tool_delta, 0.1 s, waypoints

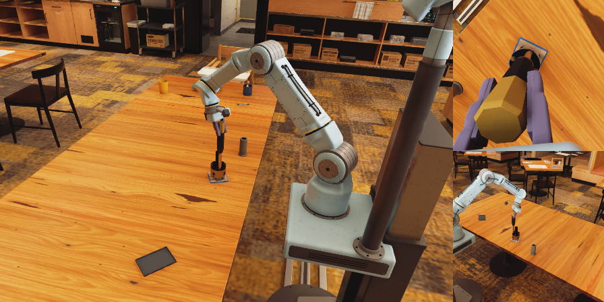R -5 628 1259, 28 93 -23, -66 1 -75, 30. Base. Camera 881, 2 49 87, 100 -4 0

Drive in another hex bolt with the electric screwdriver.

R498502506499500499491 B500499500
